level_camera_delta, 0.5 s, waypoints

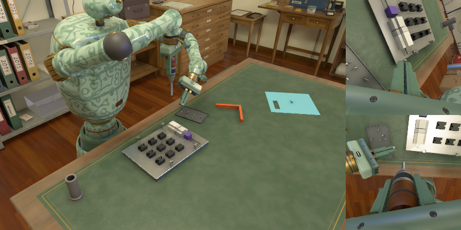R -10 496 1073, 1 100 0, -45 0 -89, 38. L 40 678 1088, -39 58 -72, -82 -57 0, 2. Base. Camera 775, 0 57 82, 100 1 0

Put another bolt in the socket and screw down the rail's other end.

R500499500500500500490 L470492495439531465498
